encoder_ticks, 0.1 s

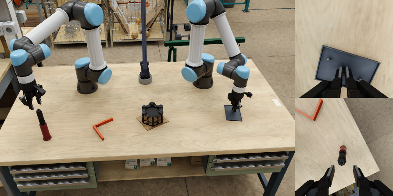R joints -35 3 99 102 90 -95, 554 -602 264, 0 1 -100, 86 -50 -1, 46. L joints -42 0 143 144 90 -125, 399 543 33, 0 0 -100, 99 12 0, 6. Camera 1720 -78 1168, -79 4 -61, 6 100 -1
1645,2085,3173,3207,3071,965,46,1571,2050,3679,3681,3069,628,6

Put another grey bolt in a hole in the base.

1645,2085,3172,3207,3072,965,46,1596,2009,3661,3595,3063,715,6
